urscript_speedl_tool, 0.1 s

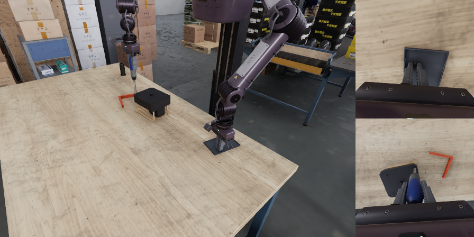R -234 360 1032, 0 100 1, -63 -1 77, 30. L 200 619 697, 1 100 0, -45 0 89, 8. Base. Camera 1394, 1 55 83, 100 -1 0

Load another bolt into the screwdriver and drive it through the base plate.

speedl(in_tool([0.000, -0.001, 0.013, 0.00, 0.00, 0.00]), a=5) # right
rq_move(255) # right
speedl(in_tool([0.000, 0.000, 0.000, 0.00, 0.00, 0.00]), a=5) # left
rq_move(234) # left
set_base([0.000, 0.000, 0.00])
